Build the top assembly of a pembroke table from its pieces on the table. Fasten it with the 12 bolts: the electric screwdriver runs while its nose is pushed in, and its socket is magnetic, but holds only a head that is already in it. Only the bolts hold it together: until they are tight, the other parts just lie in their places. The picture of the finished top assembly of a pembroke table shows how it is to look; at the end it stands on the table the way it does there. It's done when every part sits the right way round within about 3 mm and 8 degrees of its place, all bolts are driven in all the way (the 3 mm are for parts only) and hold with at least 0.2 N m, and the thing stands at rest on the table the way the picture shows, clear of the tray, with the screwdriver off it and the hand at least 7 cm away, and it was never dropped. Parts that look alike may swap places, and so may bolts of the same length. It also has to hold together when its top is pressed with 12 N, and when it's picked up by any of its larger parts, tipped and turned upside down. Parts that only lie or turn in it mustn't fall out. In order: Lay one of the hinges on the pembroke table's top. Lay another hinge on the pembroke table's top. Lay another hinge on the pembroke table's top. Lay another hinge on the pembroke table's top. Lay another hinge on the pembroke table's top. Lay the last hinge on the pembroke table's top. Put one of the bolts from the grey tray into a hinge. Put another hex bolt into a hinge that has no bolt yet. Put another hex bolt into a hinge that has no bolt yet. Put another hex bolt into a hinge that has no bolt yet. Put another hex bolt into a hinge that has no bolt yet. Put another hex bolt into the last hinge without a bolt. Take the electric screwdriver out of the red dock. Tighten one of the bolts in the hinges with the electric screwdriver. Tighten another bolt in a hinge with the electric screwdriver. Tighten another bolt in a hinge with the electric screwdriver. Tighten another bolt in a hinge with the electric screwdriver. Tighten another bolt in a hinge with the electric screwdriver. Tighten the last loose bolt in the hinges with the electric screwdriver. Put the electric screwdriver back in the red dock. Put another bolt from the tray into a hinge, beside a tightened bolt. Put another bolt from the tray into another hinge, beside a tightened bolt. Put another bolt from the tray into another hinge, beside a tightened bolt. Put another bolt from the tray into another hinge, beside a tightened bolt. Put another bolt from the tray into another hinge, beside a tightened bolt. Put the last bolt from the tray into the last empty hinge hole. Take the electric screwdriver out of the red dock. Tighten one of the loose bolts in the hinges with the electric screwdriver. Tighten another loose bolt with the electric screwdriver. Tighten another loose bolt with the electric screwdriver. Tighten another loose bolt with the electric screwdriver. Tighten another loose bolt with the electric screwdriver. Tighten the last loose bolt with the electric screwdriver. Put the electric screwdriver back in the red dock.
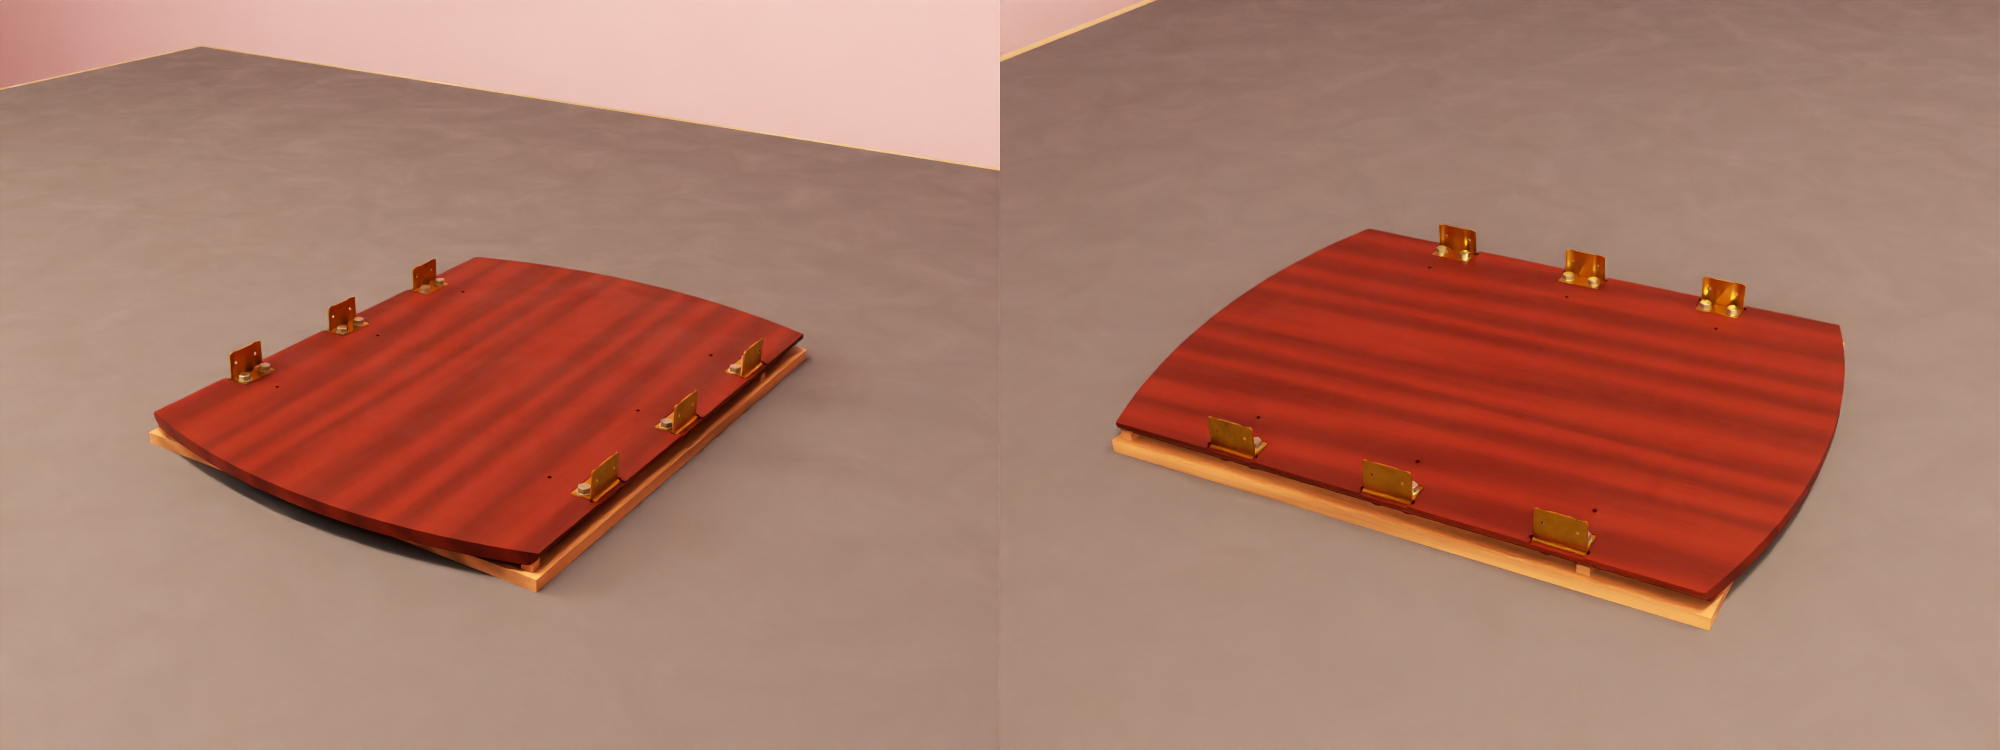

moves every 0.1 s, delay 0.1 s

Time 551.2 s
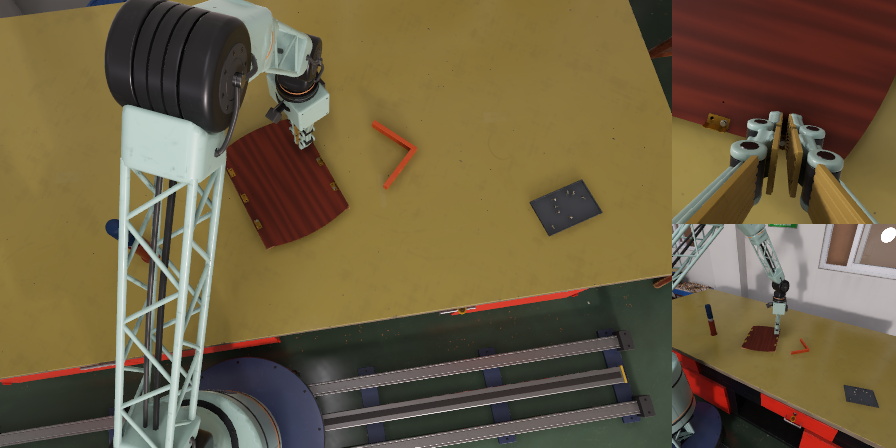C572 R477799400498600498440500580006e458621333

hold
hold
hold
hold
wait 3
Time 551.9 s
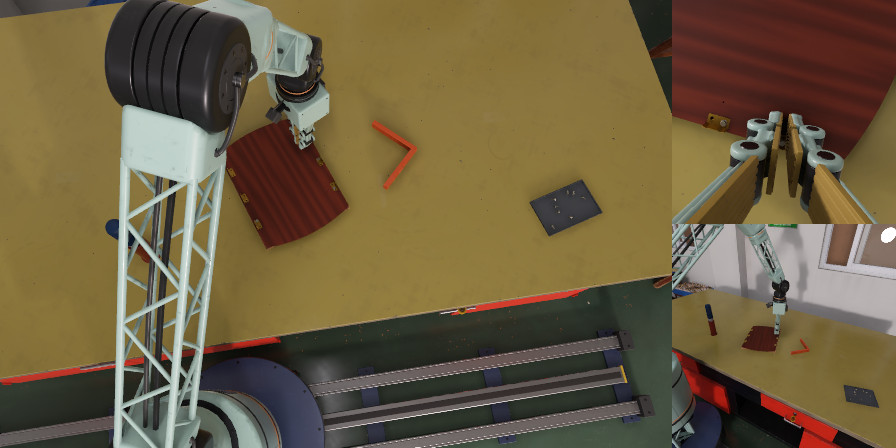C572 R477799400498600498440500580006e458621333

hold
hold
hold
hold
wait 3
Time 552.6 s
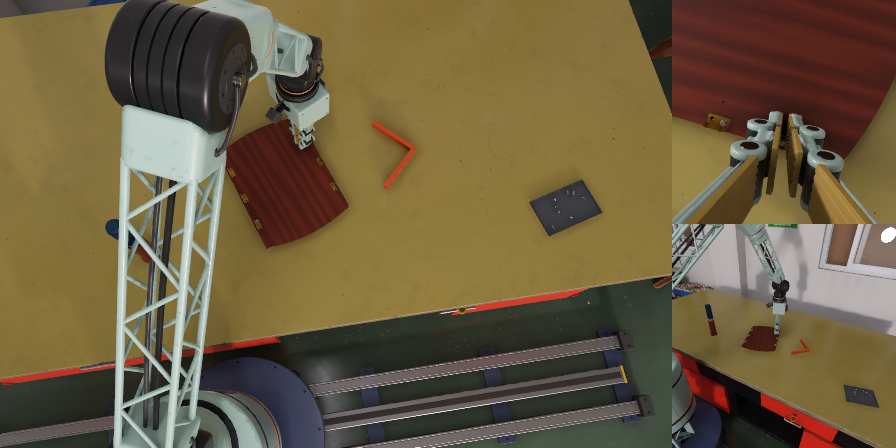C572 R477799400498600498440500580006e458621333

hold
hold
hold
hold
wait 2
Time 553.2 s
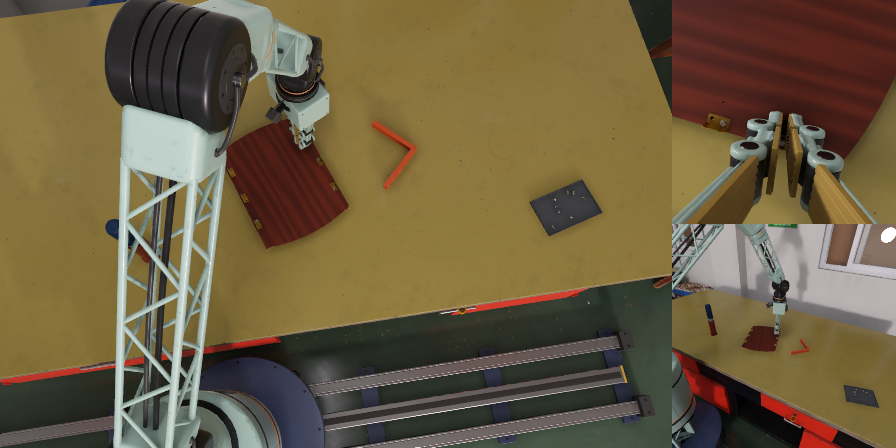C572 R477799400498600498440500580006e458621333

hold
hold
hold
hold
hold
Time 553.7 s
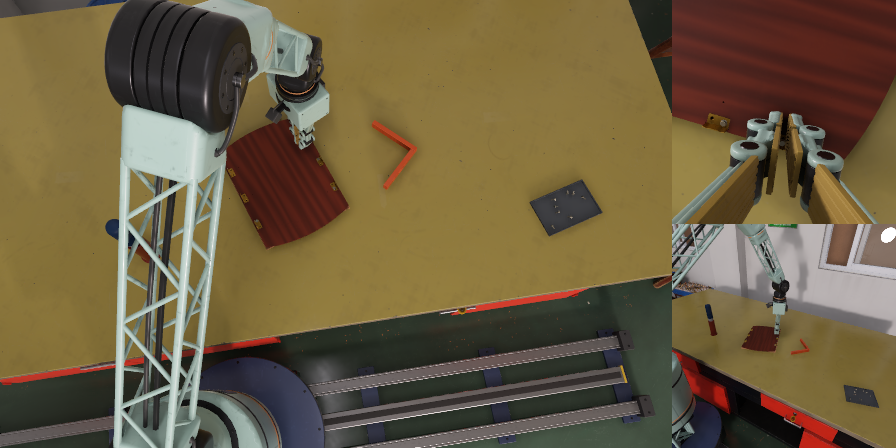C572 R477799400498600498440500580006e458621333

hold
hold
hold
R500504499500500500500
R500503500
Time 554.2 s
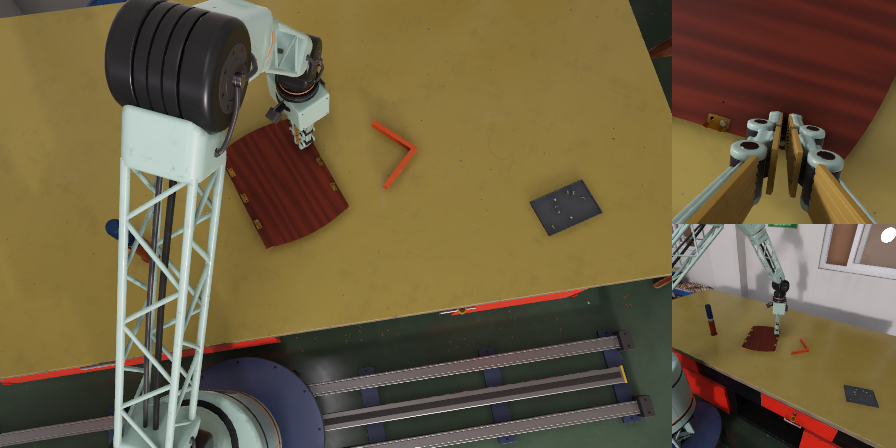C572 R477799400498600498440500580006e458621333

R500503500500500500500
hold
hold
R500504500
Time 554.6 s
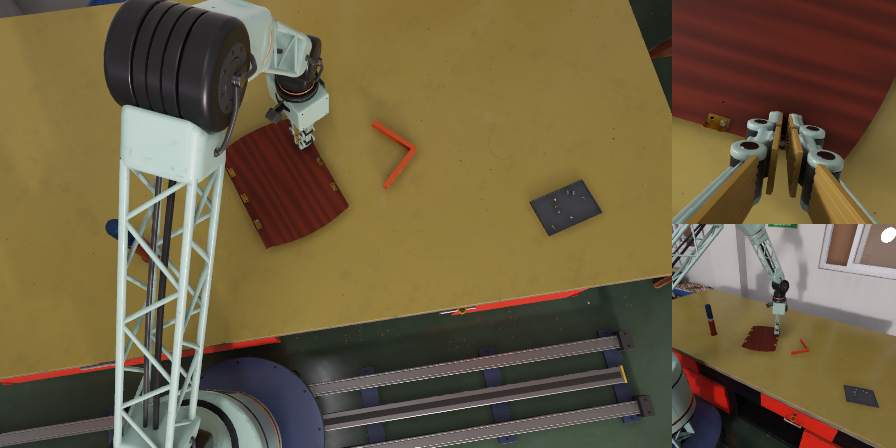C572 R477799400498600498440500580006e458620333

hold
hold
hold
R500504500500500500500
hold
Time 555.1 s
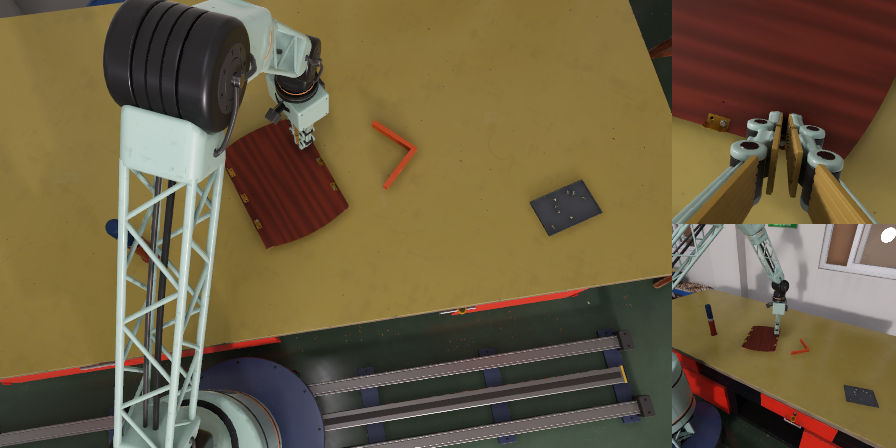C572 R477799400498600499440500580006e458620333

hold
hold
hold
hold
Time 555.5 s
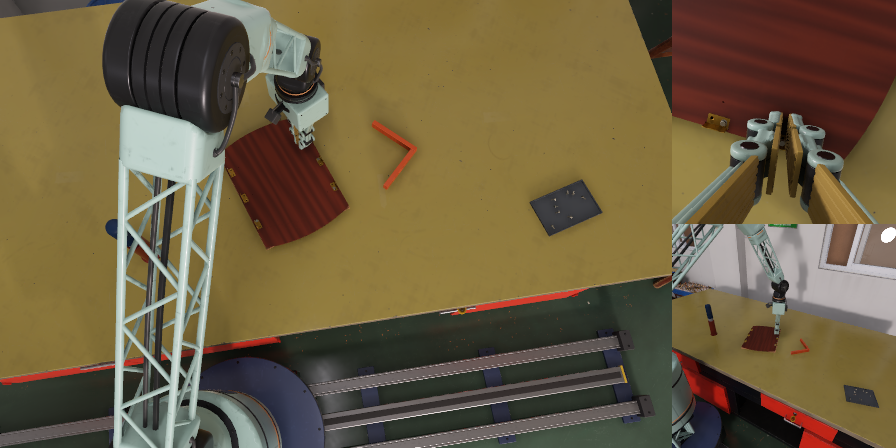C572 R477799400498600499440500580006e458620333

hold
hold
hold
hold
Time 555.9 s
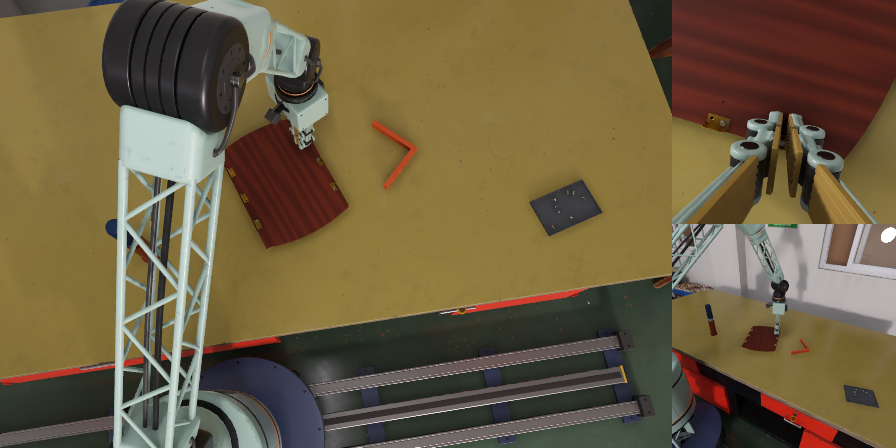C572 R477799400498600499440500580006e458620333

hold
hold
hold
hold
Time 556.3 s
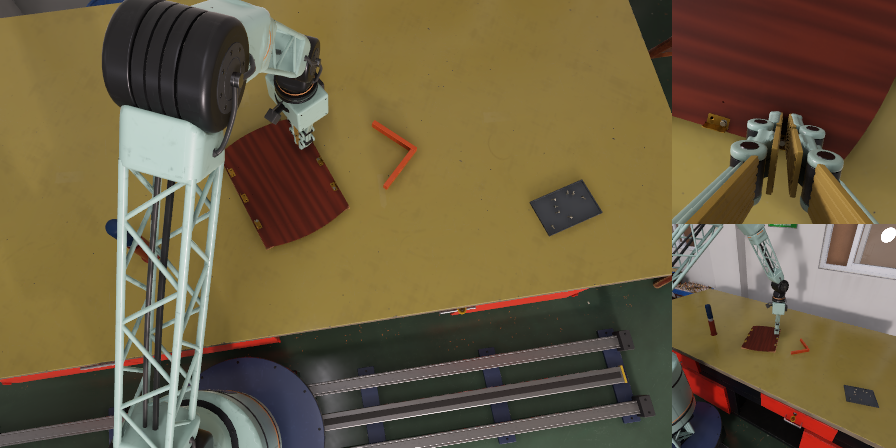C572 R477799400498600499440500580006e458620333

hold
hold
hold
hold
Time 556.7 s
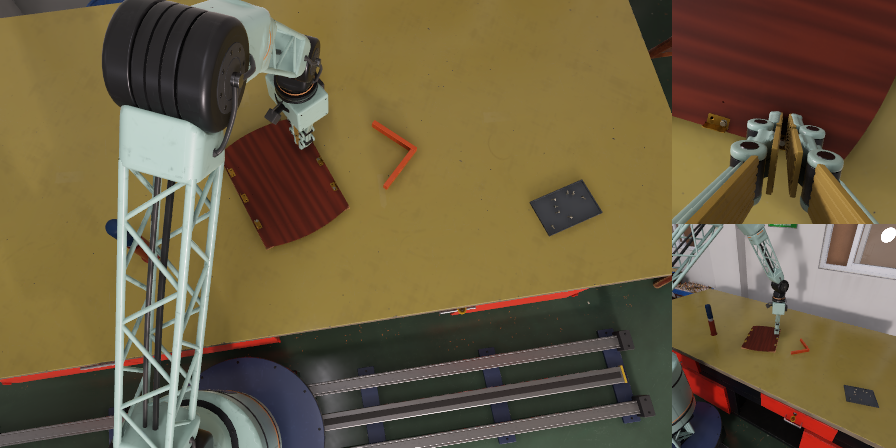C572 R477799400498600499440500580006e458620333

hold
hold
hold
hold
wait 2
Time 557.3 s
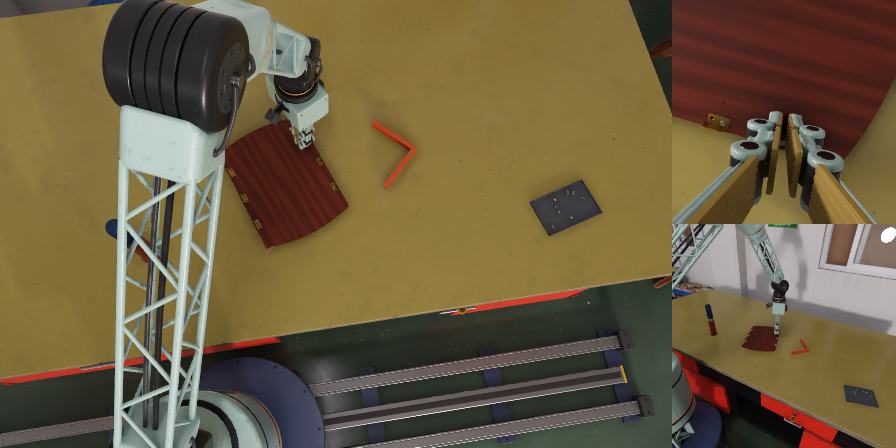C572 R477799400498600499440500580006e458620333

hold
hold
hold
hold
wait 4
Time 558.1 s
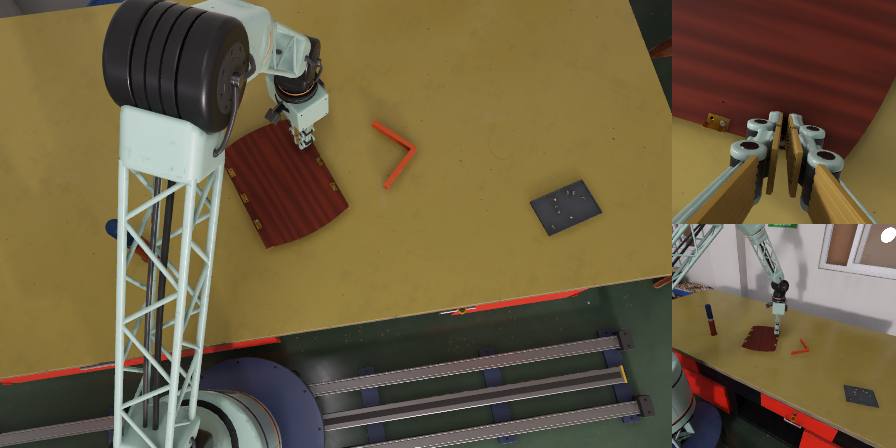C572 R477799400498600499440500580006e458620333

hold
hold
hold
hold
hold
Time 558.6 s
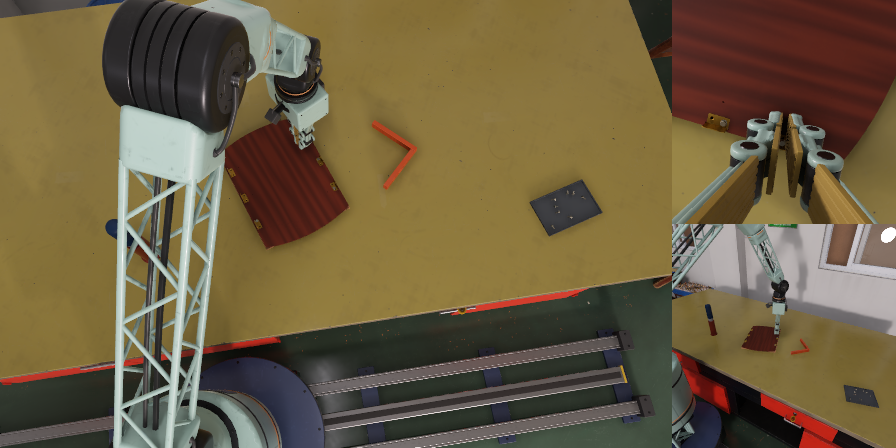C572 R477799400498600499440500580006e458620333

hold
hold
hold
hold
hold
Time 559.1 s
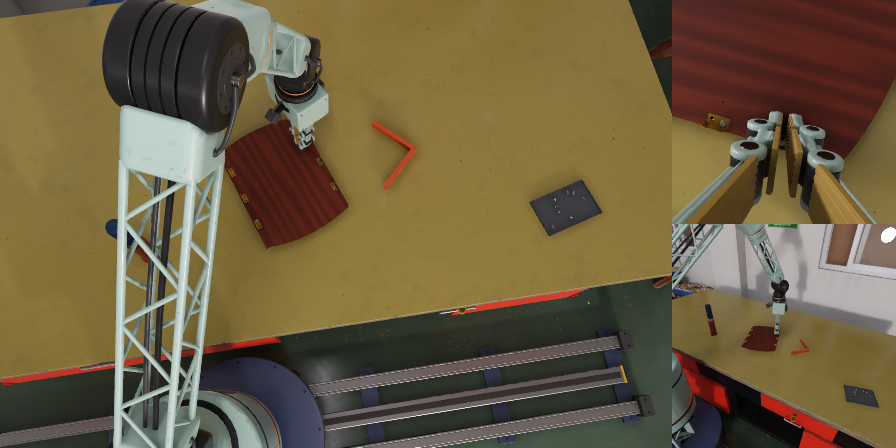C572 R477799400498600499440500580006e458620333

hold
hold
hold
hold
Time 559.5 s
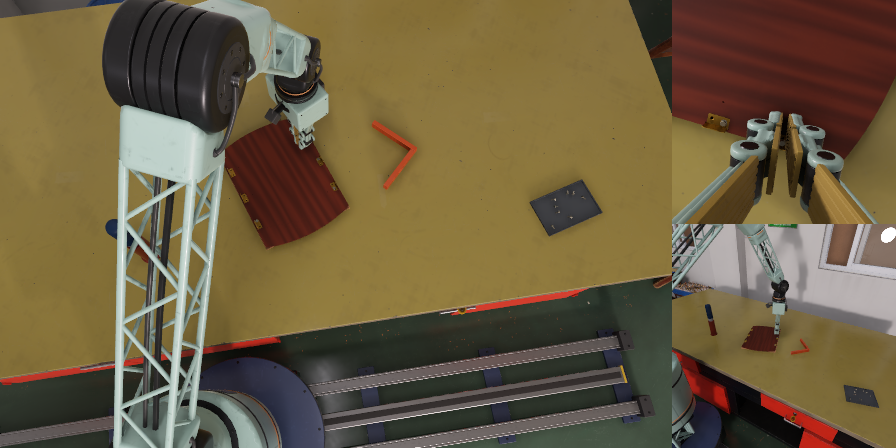C572 R477799400498600499440500580006e458620333

hold
hold
hold
hold
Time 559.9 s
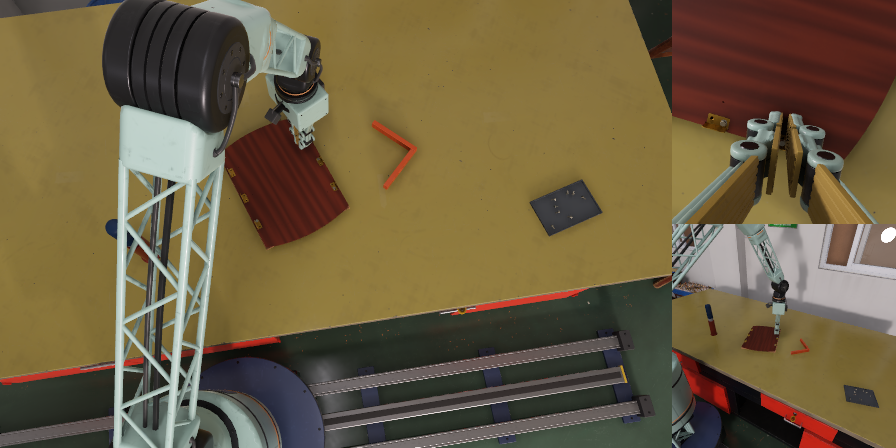C572 R477799400498600499440500580006e458620333

R500503500500503500500
R500503500501505499500
hold
hold
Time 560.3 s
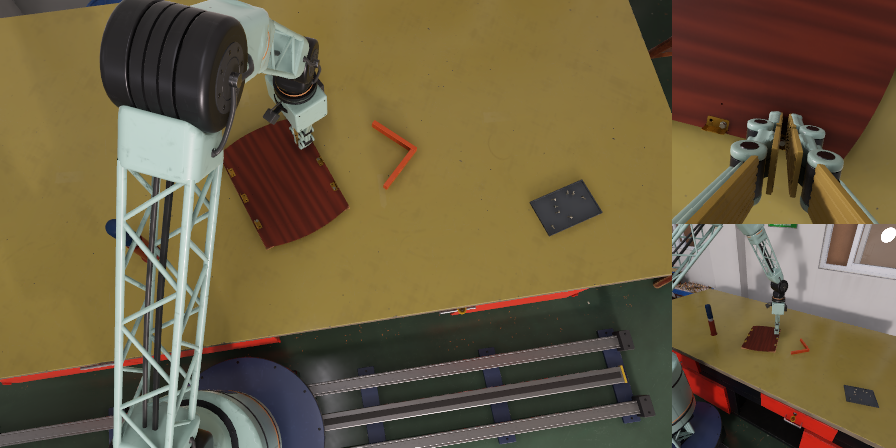C572 R477799401499600500443500582006e457620333

hold
hold
R500504500
hold
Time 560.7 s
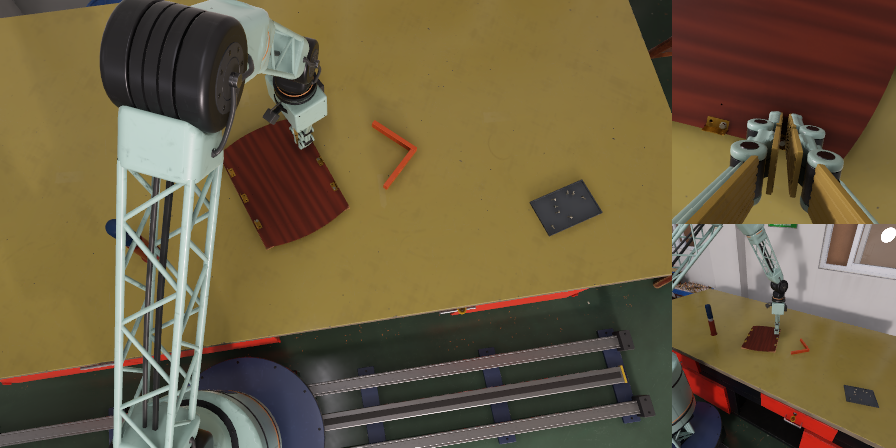C572 R477799401499600500443500582006e457620333

hold
hold
hold
hold
